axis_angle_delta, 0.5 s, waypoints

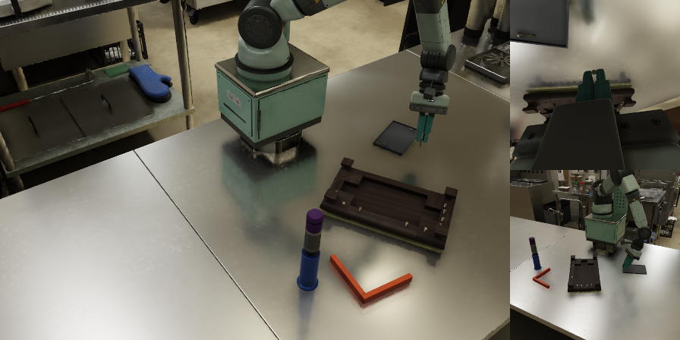R 338 284 79, 28 -30 -91, 74 68 0, 6. Camera 972 -709 882, -63 42 -65, 56 83 0

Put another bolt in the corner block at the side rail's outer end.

position: 4.3 -3.4 0.5; rotation: 0.40 0.21 -0.89 32.2; gripper: 0.0
